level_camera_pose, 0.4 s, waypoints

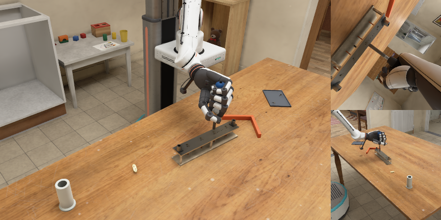R 159 540 788, -23 15 -96, 96 17 -20, 0, tips 49 92 145, 29 60 90, 8 56 92, -14 51 85, -31 49 81. Base. Camera 717, 1 55 84, 100 -1 0
R540635447477515404596517480000t500500500i500500500m500500500r500500500l500500500 B500500500

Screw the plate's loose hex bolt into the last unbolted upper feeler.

R540637448477516404597516480000i499501497m500510494r499509492l499507492
